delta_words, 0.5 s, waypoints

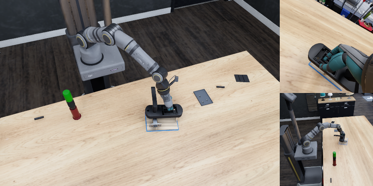R 172 944 653, 24 93 28, 13 25 -96, 7, tips 13 25 104, 13 54 105, 6 36 62. Base. Camera 1789, 0 79 62, 100 0 0

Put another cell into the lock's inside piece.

R left 14 up 37 near 5 tipaway 0 open 2t500498500i500503500m499500499
